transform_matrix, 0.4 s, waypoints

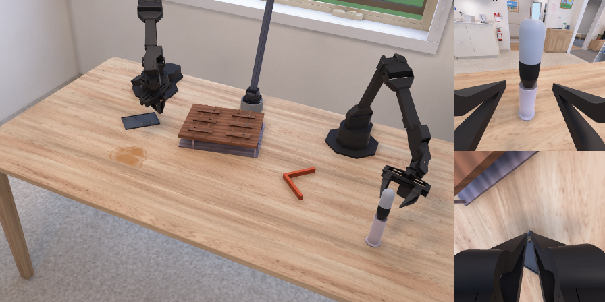R 323 -282 78, -18 3 -98, 97 -18 -18, 6. L 525 666 142, 92 -27 -29, -28 -96 0, 62. Camera 1721 614 1085, -74 -31 -59, -42 91 4
right matrix: 0.177 0.968 -0.177 0.323 0.984 -0.175 0.027 -0.282 -0.005 -0.179 -0.984 0.078; gripper: 0.006
left matrix: 0.279 -0.283 0.918 0.525 -0.082 -0.959 -0.271 0.666 0.957 0.000 -0.291 0.142; gripper: 0.062

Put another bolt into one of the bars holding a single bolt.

right matrix: -0.012 0.980 -0.198 0.302 0.935 0.081 0.344 -0.167 0.354 -0.181 -0.918 0.109; gripper: 0.000
left matrix: 0.278 -0.283 0.918 0.525 -0.084 -0.959 -0.270 0.666 0.957 -0.002 -0.290 0.142
